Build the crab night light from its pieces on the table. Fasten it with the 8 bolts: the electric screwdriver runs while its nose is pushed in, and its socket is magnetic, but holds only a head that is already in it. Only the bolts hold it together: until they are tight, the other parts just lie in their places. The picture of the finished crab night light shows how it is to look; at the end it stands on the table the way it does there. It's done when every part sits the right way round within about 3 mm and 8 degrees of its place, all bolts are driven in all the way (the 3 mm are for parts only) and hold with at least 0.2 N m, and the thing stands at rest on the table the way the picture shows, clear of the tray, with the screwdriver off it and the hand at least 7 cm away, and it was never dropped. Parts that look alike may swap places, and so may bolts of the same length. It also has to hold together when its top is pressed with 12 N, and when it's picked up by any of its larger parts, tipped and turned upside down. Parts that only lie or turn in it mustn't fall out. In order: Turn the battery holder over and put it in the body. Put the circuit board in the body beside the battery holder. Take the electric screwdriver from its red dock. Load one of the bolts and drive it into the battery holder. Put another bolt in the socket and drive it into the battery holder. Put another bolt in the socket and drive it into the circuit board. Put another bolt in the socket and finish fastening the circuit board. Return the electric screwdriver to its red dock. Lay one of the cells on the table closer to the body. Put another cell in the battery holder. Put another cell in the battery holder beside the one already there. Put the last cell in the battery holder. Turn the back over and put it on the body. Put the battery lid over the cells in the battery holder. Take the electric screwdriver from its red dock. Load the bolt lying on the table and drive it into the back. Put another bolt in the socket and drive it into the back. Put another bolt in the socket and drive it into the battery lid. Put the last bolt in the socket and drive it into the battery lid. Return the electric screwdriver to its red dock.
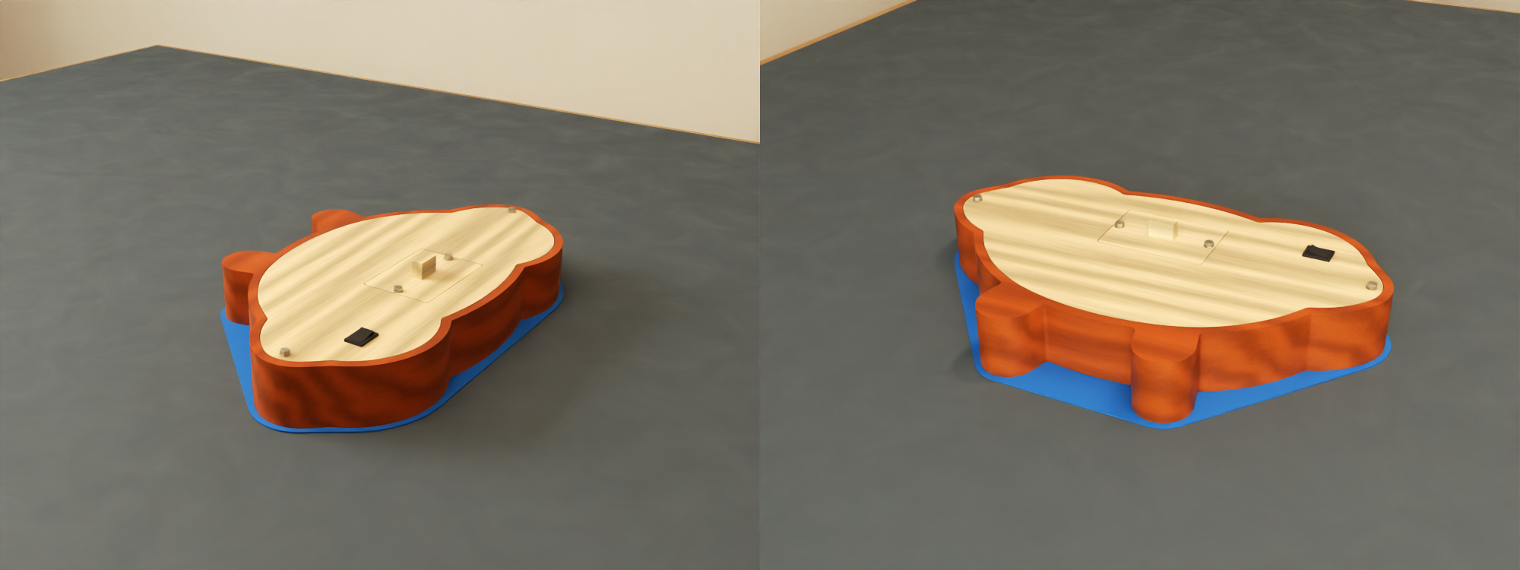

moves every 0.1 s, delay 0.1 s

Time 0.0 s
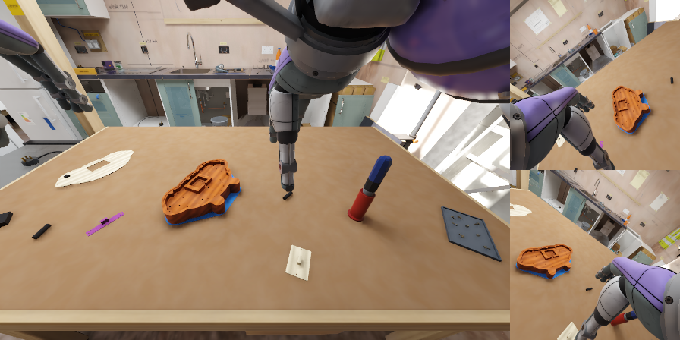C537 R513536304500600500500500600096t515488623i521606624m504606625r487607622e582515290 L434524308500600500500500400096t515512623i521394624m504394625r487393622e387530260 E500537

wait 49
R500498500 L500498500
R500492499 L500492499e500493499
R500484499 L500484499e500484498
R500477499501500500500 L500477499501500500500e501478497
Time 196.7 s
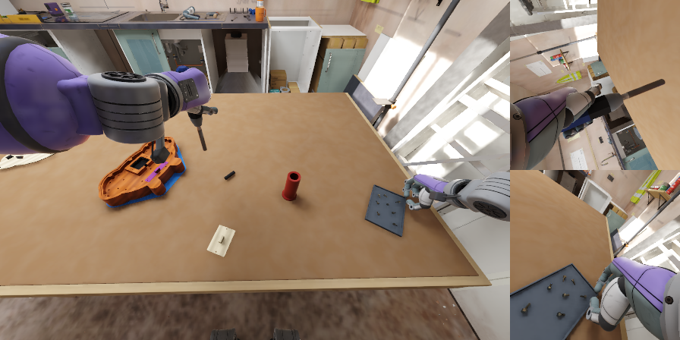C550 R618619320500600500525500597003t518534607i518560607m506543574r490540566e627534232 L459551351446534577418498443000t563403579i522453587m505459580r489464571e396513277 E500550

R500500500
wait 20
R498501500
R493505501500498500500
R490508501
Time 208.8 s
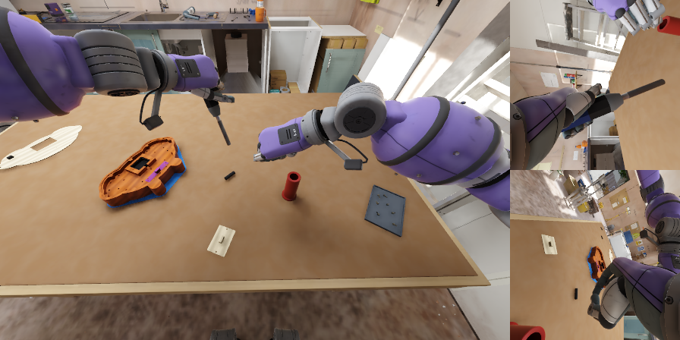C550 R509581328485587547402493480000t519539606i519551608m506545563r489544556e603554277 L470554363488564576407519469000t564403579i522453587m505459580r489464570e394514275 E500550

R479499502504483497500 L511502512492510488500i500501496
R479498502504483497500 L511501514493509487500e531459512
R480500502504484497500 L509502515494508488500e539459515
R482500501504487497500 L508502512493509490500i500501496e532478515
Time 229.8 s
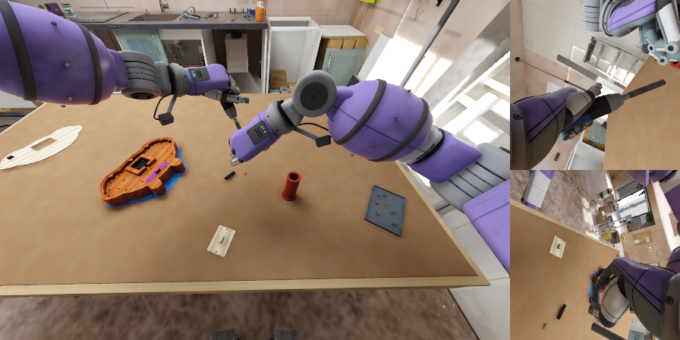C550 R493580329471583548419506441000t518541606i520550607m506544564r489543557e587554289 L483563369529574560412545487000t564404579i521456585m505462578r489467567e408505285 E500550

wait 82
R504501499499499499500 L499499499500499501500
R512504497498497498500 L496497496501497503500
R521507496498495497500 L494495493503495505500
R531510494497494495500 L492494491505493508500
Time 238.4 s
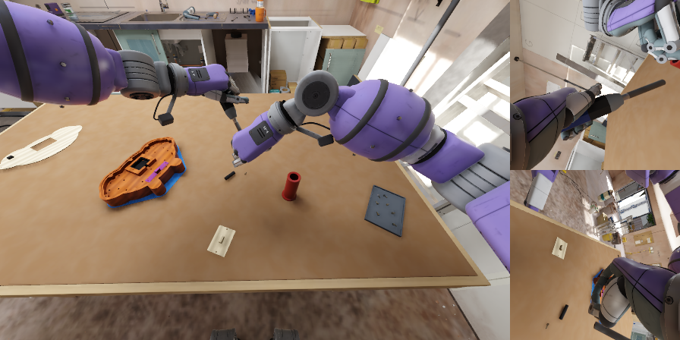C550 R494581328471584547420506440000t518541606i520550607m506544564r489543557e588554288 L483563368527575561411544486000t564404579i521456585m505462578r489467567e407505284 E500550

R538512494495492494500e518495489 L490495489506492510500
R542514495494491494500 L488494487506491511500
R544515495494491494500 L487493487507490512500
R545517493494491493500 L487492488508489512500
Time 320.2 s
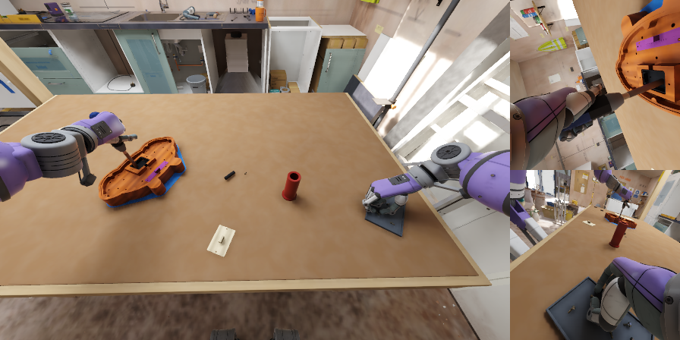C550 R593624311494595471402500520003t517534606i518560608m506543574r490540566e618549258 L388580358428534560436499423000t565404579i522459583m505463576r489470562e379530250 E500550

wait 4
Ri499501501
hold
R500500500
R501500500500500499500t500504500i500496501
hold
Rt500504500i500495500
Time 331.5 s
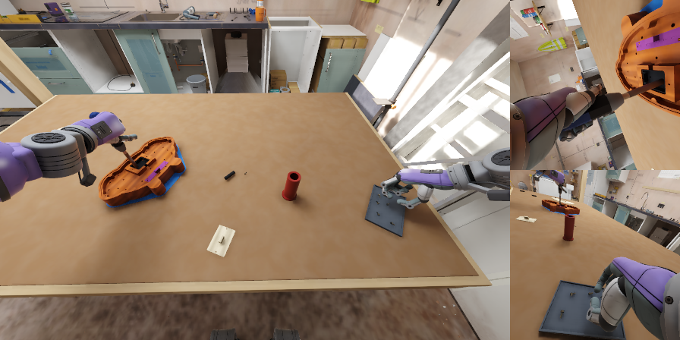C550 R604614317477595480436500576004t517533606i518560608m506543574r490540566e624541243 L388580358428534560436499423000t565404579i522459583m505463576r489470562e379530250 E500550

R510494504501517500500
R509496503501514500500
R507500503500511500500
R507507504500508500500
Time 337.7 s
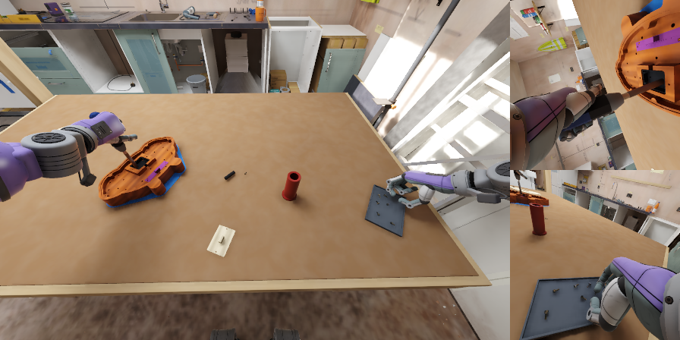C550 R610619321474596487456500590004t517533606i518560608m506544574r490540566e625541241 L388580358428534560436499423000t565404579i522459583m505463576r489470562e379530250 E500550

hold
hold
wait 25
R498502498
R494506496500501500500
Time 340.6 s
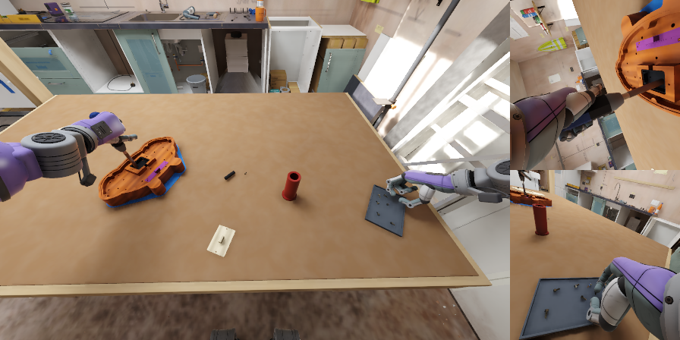C550 R609619321474595486454500589004t517533606i518560608m506544574r490540566e625541242 L388580358428534560436499423000t565404579i522459583m505463576r489470562e379530250 E500550

R492508495500502499500
R492508496500502499500
R495509497
R498509498
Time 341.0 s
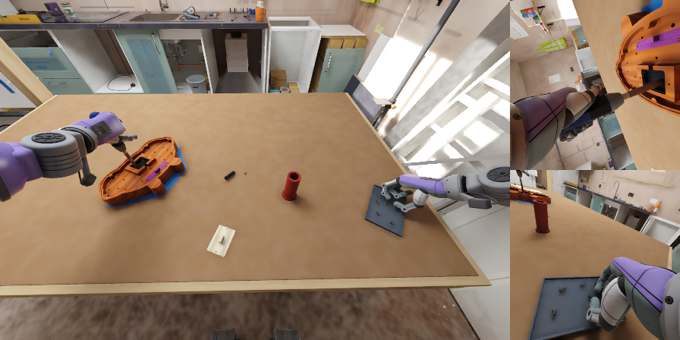C550 R607622319474596487456501590004t517533606i518560608m506544574r490540566e625541240 L388580358428534560436499423000t565404579i522459583m505463576r489470562e379530250 E500550

R500507500
R500503500
hold
hold
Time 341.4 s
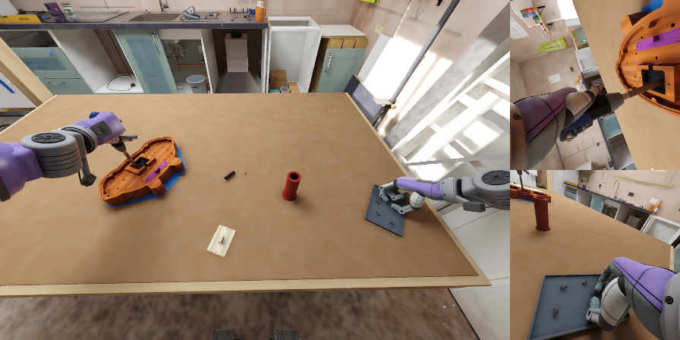C550 R606624319474596487456500590003t517533606i518560608m506543574r490540566e625542241 L388580358428534560436499423000t565404579i522459583m505463576r489470562e379530250 E500550

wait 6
R500500499t500502500i500497500
Rt500504500i500495500
Rt500504500
Ri501495500
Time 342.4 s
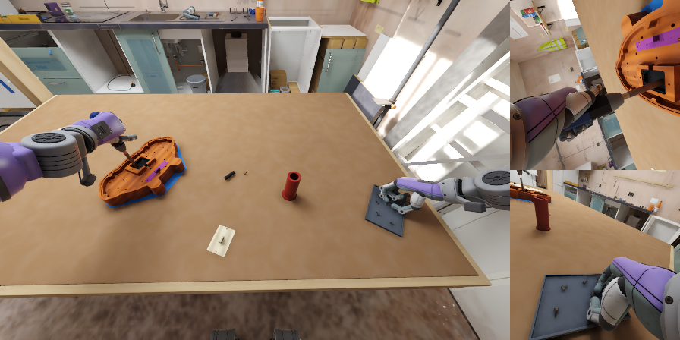C550 R606624319474596487456501590001t517535606i518558608m506543574r490540566e625542241 L388580358428534560436499423000t565404579i522459583m505463576r489470562e379530250 E500550

Rt500502501i501495500
Rt500502500
Rt500502500
Rt500504500
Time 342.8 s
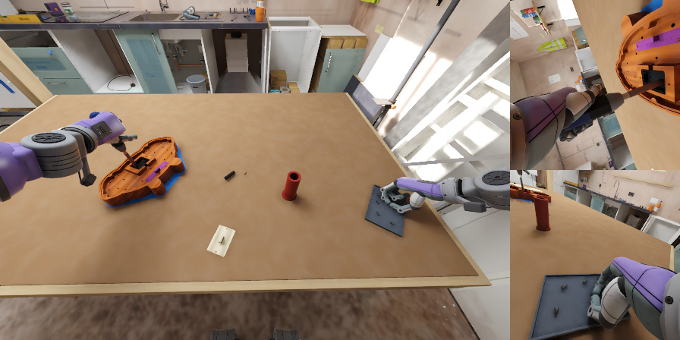C550 R606624319474596487456501590000t518538606i519552608m506544574r490540566e625542241 L388580358428534560436499423000t565404579i522459583m505463576r489470562e379530250 E500550

hold
Rt500501499i500497498m500500499r500500499
Rt500501498i500496497m500500497r500500497
hold
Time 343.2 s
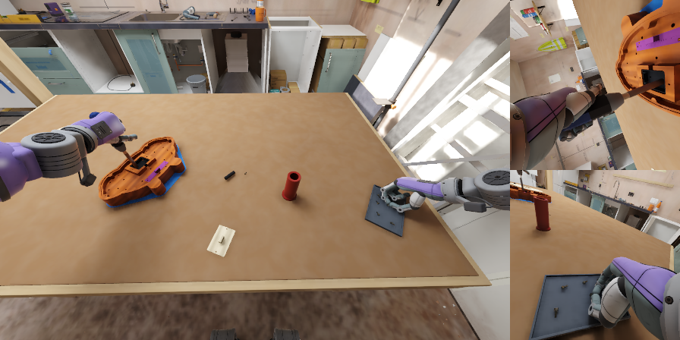C550 R606624319474596487456501590000t517540607i519553609m506544574r490540566e625542241 L388580358428534560436499423000t565404579i522459583m505463576r489470562e379530250 E500550

Ri501497498m500500497r500500497
Rm500500497r500500497
Rm500500497
Rm500500497r500501498
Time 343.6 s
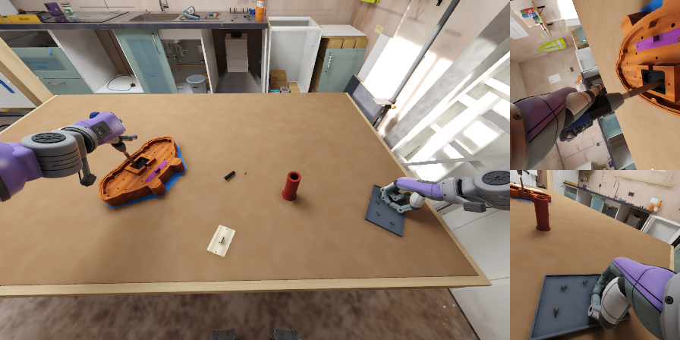C550 R606624319474596487456501590000t517539606i519552608m506544571r490540563e625542241 L388580358428534560436499423000t565404579i522459583m505463576r489470562e379530250 E500550

hold
Rr500501499
hold
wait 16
Rt501502499
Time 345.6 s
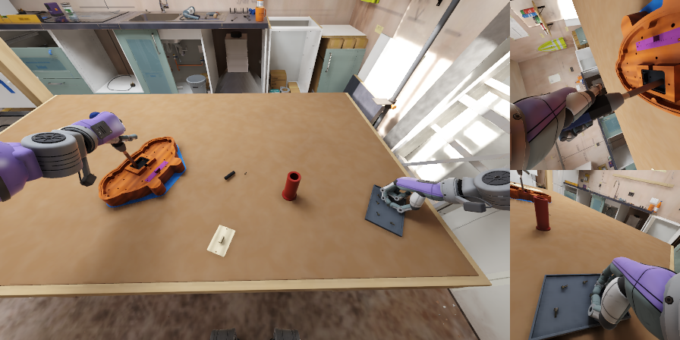C550 R606624319474596487456501590000t517539606i520552608m506544567r490542560e625542241 L388580358428534560436499423000t565404579i522459583m505463576r489470562e379530250 E500550

hold
hold
hold
hold
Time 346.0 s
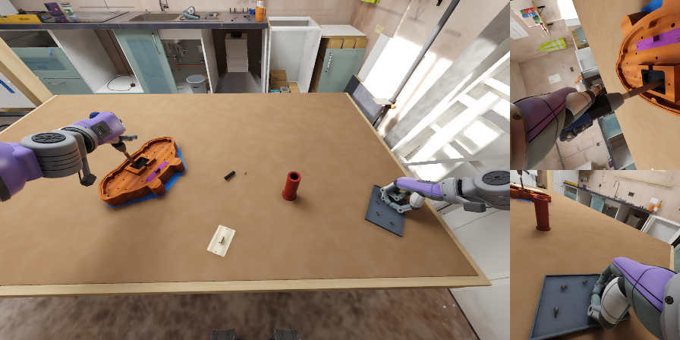C550 R606624319474596487456501590000t518539606i520552608m506544567r490542560e625542241 L388580358428534560436499423000t565404579i522459583m505463576r489470562e379530250 E500550

hold
hold
hold
hold
hold
hold
hold
Rt500502499
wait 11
R500499500
R500497500
R500495500
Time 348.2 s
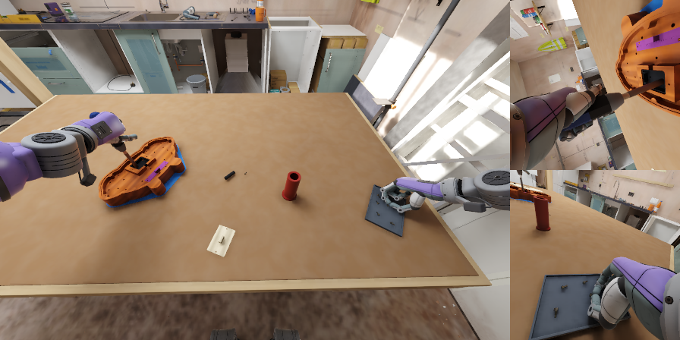C550 R606624319474596487456501590000t518539606i520552608m506544567r490542560e625542241 L388580358428534560436499423000t565404579i522459583m505463576r489470562e379530250 E500550

R499493498
R497492497
R495497496
R495504496
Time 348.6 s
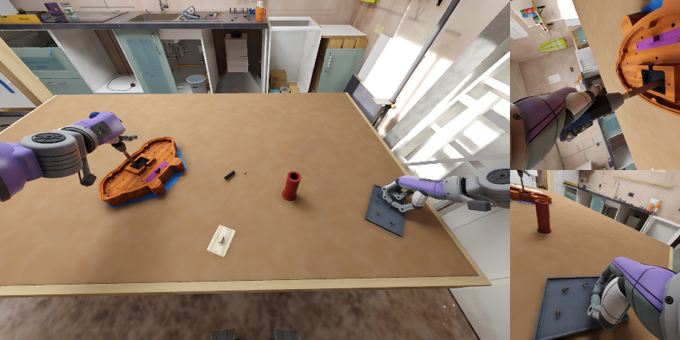C550 R606622318474596487456501590000t518539606i520552608m506544567r490542560e625540239 L388580358428534560436499423000t565404579i522459583m505463576r489470562e378530250 E500550

R497508497
R499507499
R500504499
hold
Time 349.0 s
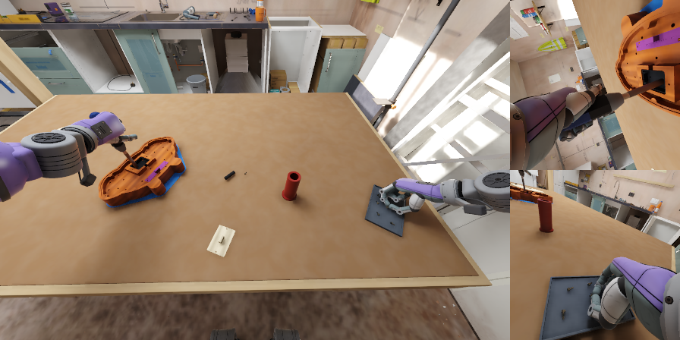C550 R604624317474596487456501590000t518539606i520552608m506544567r490542560e625541239 L388580358428534560436499423000t565404579i522459583m505463576r489470562e379530250 E500550

R500500500
hold
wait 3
Ri500498499
Rt500501500i500499500
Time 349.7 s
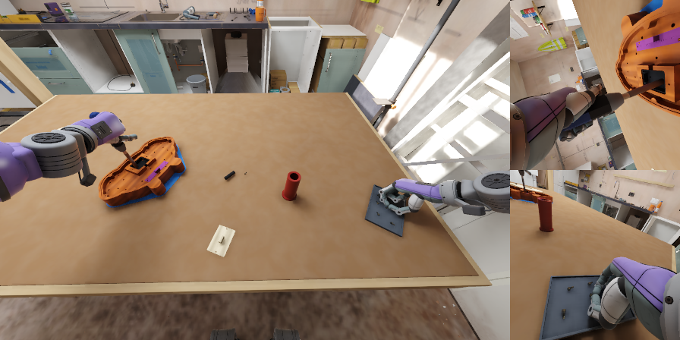C550 R604624317474596487456501590000t518539606i520552608m506544567r490542560e625541239 L388580358428534560436499423000t565404579i522459583m505463576r489470562e379530250 E500550

Rt500499500i500501500
hold
Rt500498500i500502500
Rt500494500i499507500m500500502r500499502
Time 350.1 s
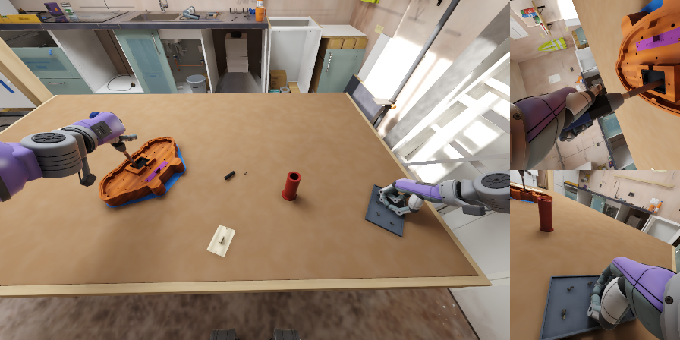C550 R604624317474596487456501590000t518538606i520552608m506544567r490542560e625541239 L388580358428534560436499423000t565404579i522459583m505463576r489470562e379530250 E500550

Rt500495500i499508500m500500504r500499504
Rt500498500i499506500m500500505r500499505
Rm500500504
Rm500500503r500500502
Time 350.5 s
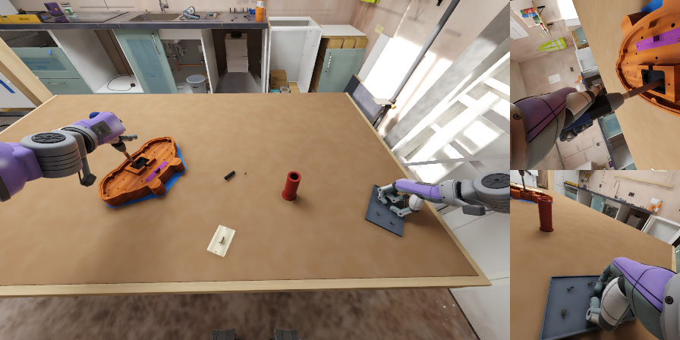C550 R604624317474596487456501590003t518534606i519560608m506543572r490540564e625541239 L388580358428534560436499423000t565404579i522459583m505463576r489470562e379530250 E500550

Rr500500501
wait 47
R500496500
R500492500501498501500
R500492500501493501500e500497504
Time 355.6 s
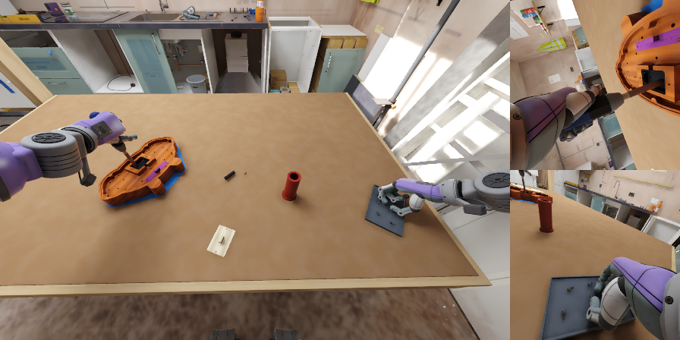C550 R604623317474596487456500590003t518534606i518560608m506543574r490540566e625541239 L388580358428534560436499423000t565404579i522459583m505463576r489470562e378530250 E500550

R499496500502487501500
R498499500503483501500
R499500499502483500500
R499499500502482501500
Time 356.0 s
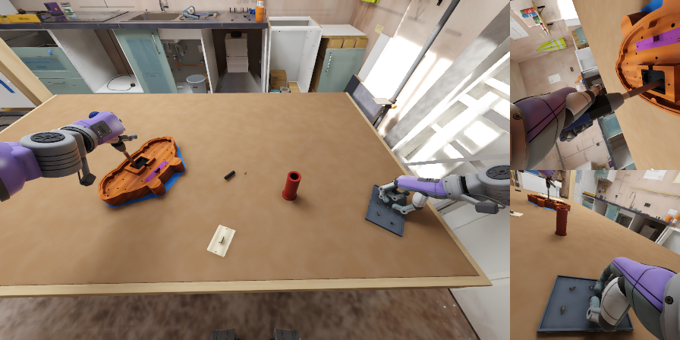C550 R603621316476596485439497579003t518534606i518560608m506543574r490540566e625541241 L388580358428534560436499423000t565404579i522459583m505463576r489470562e378530249 E500550

R499499500502482501500
R498500500502482501500
R499500500502482501500
R499500500503482501500
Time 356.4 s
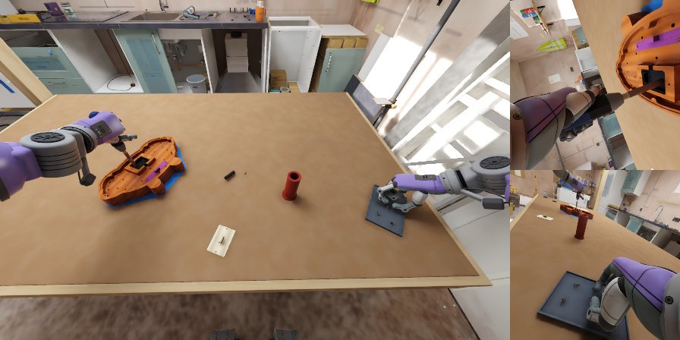C550 R603620316478596483422494562003t518534606i518560608m506543574r490540566e623545247 L388580358428534560436499423000t565404579i522459583m505463576r489470562e378530249 E500550

R498500500503482500500
R498499500502482500500
R499499500502482501500
R499499500502482501500
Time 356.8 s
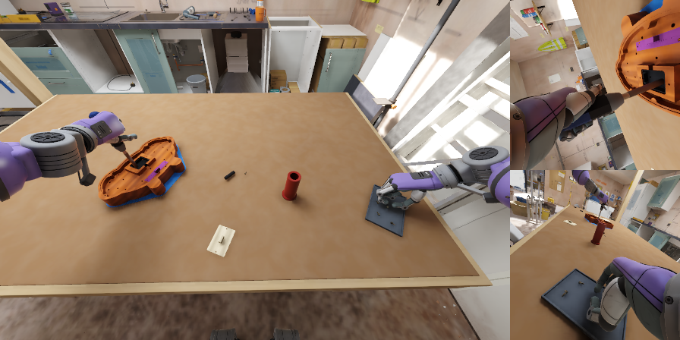C550 R602620316483597481407490535003t518534606i518560608m506543574r490540566e619548254 L388580358428534560436499423000t565404579i522459583m505463576r489470562e378530250 E500550

R498500499502482500500
R498499499502482500500
R498499499502483501500e490501517
R499500499502483501500
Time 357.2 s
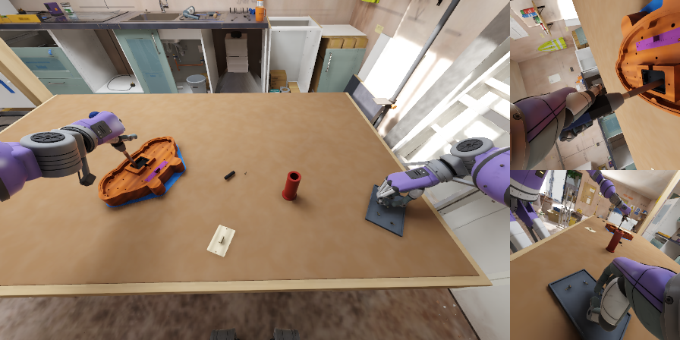C550 R602620316487597480401489512003t518534606i518560608m506543574r490540566e615551261 L388580358428534560436499423000t565404579i522459583m505463576r489470562e378530249 E500550

R499500500503482500500
R498500500503482500500
R498499499502482501500
R499499499502482501500
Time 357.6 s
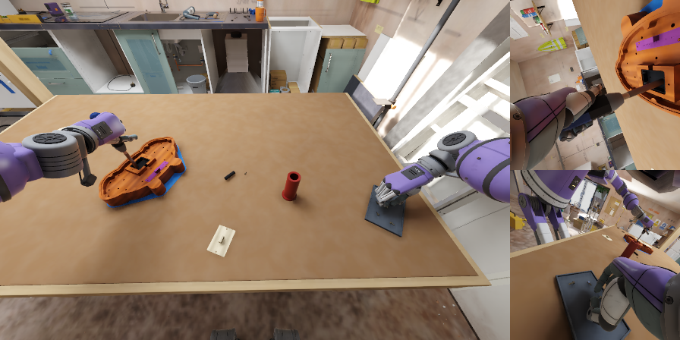C550 R601620316490598482402488485003t518534606i518560608m506543574r490540566e611552267 L388581358428534560436499423000t565404579i522459583m505463576r489470562e379530250 E500550

R498499499502482500500
R498500499502482500500
R499500499502483501500
R499499500502482501500
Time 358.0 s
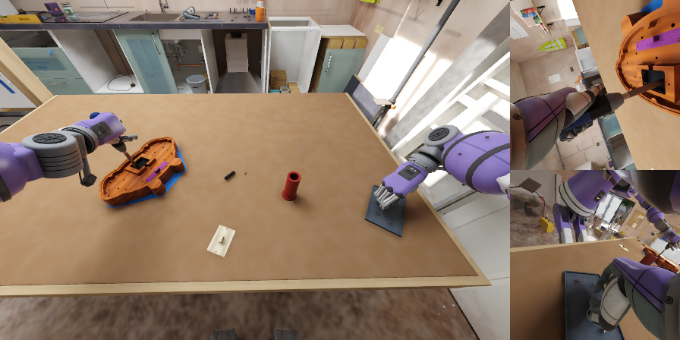C550 R601620315495598483411487456003t518534606i518560608m506543574r490540566e608552272 L388581358428534560436499423000t565404579i522459583m505463576r489470562e379530250 E500550

R499499499502482500500
R498499499503482501500
R498499499503482501500e498495505
R499500499502483500500
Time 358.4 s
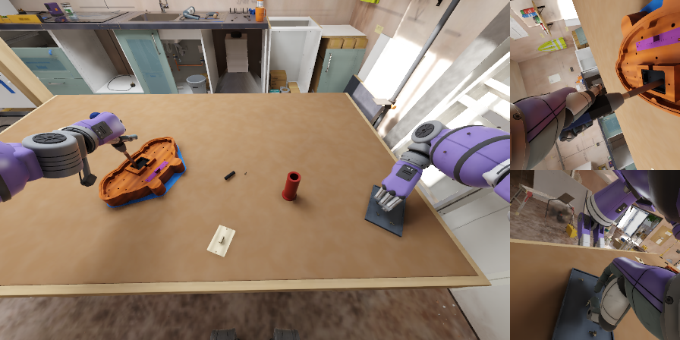C550 R600620315497599486425488435003t518534606i518560608m506543574r490540566e606552274 L388581358428534560436499423000t565404579i522459583m505463576r489470562e379530250 E500550

R498499499502483500500
R499499499502482501500
R499499499503482501500
R499500499503482501500
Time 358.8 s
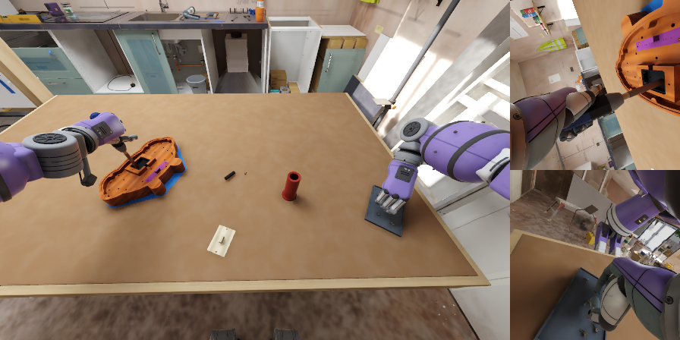C550 R600620315500599489447491415003t518534606i518560608m506543574r490540566e605550276 L388581358428534560436499423000t565404579i522459583m505463576r489470562e379530250 E500550

R499500499502483501500
R499500499502482501500
R499499499502482501500
R499499498503483501500
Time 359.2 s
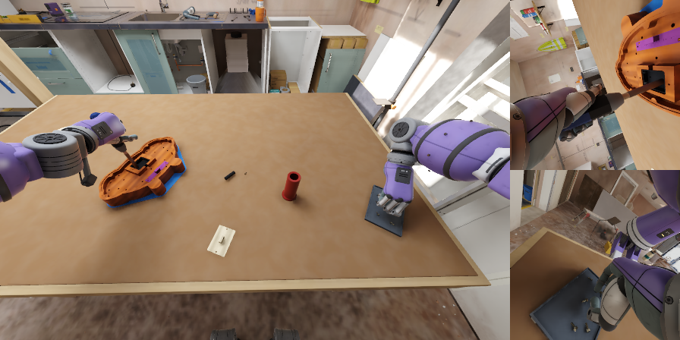C550 R599620315501600493472494404003t518534606i518560608m506543574r490540566e605550276 L388581358428534560436499423000t565404579i522459583m505463576r489470562e379530250 E500550

R499499499503482500500
R499499499502482500500e503494499
R499499499502483501500
R499499499502485501500
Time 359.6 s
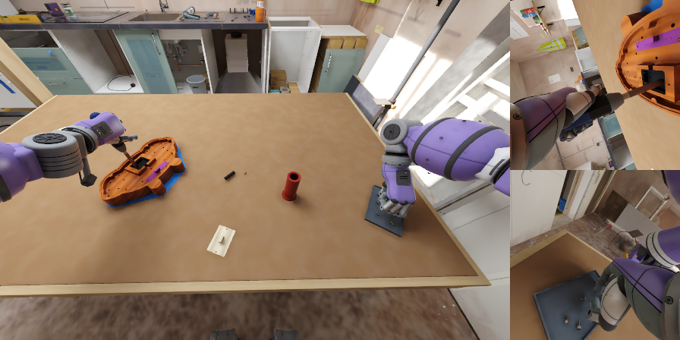C550 R599619314501600497496497400003t518534606i518560608m506543574r490540566e607548275 L388581358428534560436499423000t565404579i522459583m505463576r489470562e379530250 E500550

R499500499502488501500
R499500500501493500500
hold
R500500500
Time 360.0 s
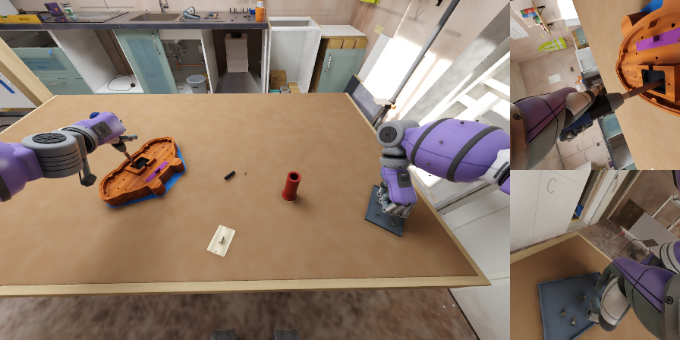C550 R599619314501600500514499401003t518534606i518560608m506543574r490540566e608547273 L388581358428534560436499423000t565404579i522459583m505463576r489470562e379530250 E500550

hold
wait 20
R501500500
R505503501500499500500
R509507502500497500500
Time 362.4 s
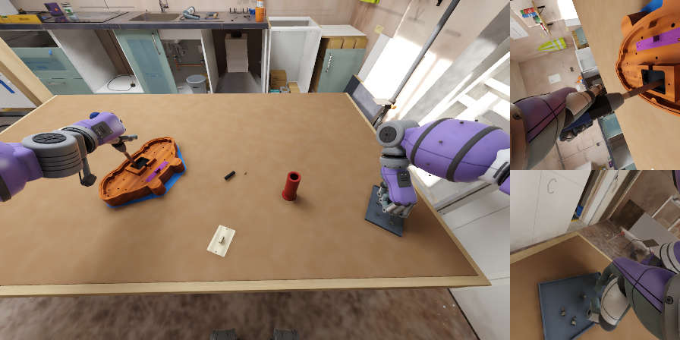C550 R599619314501600499514499401003t518534606i518560608m506543574r490540566e608547273 L388581358428534560436499423000t565404579i522459583m505463576r489470562e379530250 E500550

R508508501e499498502
R506507500
R504504500501499500500e499496501
R502502500
